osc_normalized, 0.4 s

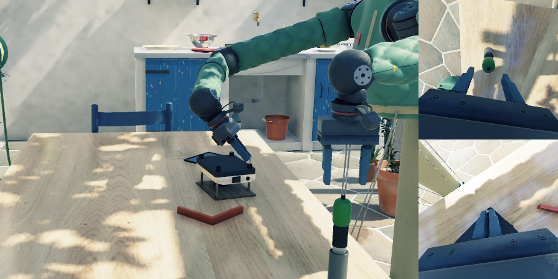R 605 277 122, -61 23 -76, 37 93 -2, 6. L 534 905 247, -1 0 -100, 99 -10 -1, 60. Camera 951 1983 593, -13 -96 -24, -99 13 2

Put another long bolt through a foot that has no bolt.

[0.000, 0.001, -0.010, 0.000, 0.000, 0.000, 1.00, 0.000, 0.000, 0.000, 0.000, 0.000, 0.000, -0.08]
